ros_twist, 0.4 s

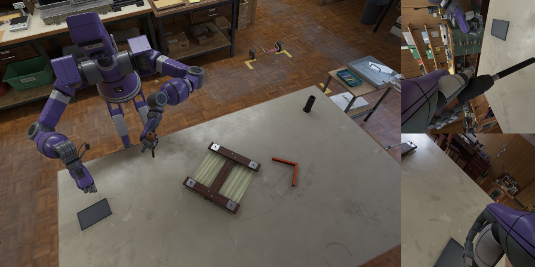R 602 -231 139, 8 -4 -100, 97 25 7, 0, tips 18 40 106, 19 52 108, 6 45 64, -10 43 57. L 648 95 309, 83 18 -52, -20 98 2, 0, tips 65 -96 79, 21 -30 71, 5 -26 63, -11 -25 56. Base. Camera 1227 100 1119, -58 19 -79, 37 93 -5

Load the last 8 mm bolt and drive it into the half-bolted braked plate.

right_twist: {linear: {x: -0.025, y: 0.067, z: 0.025}, angular: {x: -0.09, y: -0.08, z: 0.71}}
right_gripper: {position: 0.000}
right_thumb: {thumb_x: 0.000, thumb_y: 0.000, thumb_z: 0.000}
right_index: {index_x: 0.000, index_y: 0.000, index_z: 0.000}
right_middle: {middle_x: 0.000, middle_y: 0.000, middle_z: 0.000}
right_ring: {ring_x: 0.000, ring_y: 0.000, ring_z: 0.000}
left_twist: {linear: {x: 0.022, y: -0.052, z: -0.005}, angular: {x: -0.11, y: 0.18, z: -0.17}}
left_gripper: {position: 0.000}
left_thumb: {thumb_x: 0.000, thumb_y: 0.000, thumb_z: 0.000}
left_index: {index_x: 0.000, index_y: 0.000, index_z: 0.000}
left_middle: {middle_x: 0.000, middle_y: 0.000, middle_z: 0.000}
left_ring: {ring_x: 0.000, ring_y: 0.000, ring_z: 0.000}
cmd_vel: {linear: {x: 0.000, y: 0.000}, angular: {z: 0.000}}
